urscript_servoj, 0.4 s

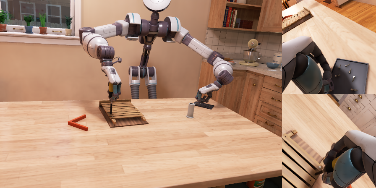R joints 93 57 -79 71 79 -52 -2, 853 -487 149, -9 -9 -99, 96 27 -12, 20, tips 22 38 153, 34 78 155, 9 80 154. L joints 74 43 -63 77 103 -79 -71, 683 225 32, -17 2 -98, 11 99 0, 0, tips 24 -51 133, 28 -65 136, 9 -54 87. Torso joints 489. Base. Camera 2050 -702 539, -91 30 -29, 29 96 8
servoj([1.6275, 0.9872, -1.3827, 1.2435, 1.3786, -0.9048, -0.0272]) # right
rq_move(211) # right
set_thumb([0.022, 0.038, 0.153]) # right
set_index([0.034, 0.078, 0.155]) # right
set_middle([0.009, 0.080, 0.154]) # right
servoj([1.2847, 0.7503, -1.1063, 1.3359, 1.7910, -1.3702, -1.2405]) # left
rq_move(255) # left
set_thumb([0.024, -0.051, 0.133]) # left
set_index([0.028, -0.065, 0.136]) # left
set_middle([0.009, -0.054, 0.087]) # left
set_torso([0.489])
set_base([0.000, 0.000, 0.0000])

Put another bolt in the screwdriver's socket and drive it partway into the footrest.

servoj([1.6233, 0.9750, -1.3722, 1.2170, 1.4157, -0.9061, -0.1073]) # right
rq_move(243) # right
set_thumb([0.024, 0.062, 0.145]) # right
set_index([0.032, 0.069, 0.152]) # right
set_middle([0.008, 0.066, 0.148]) # right
set_thumb([0.024, -0.051, 0.132]) # left
set_index([0.028, -0.064, 0.135]) # left
set_middle([0.009, -0.055, 0.087]) # left
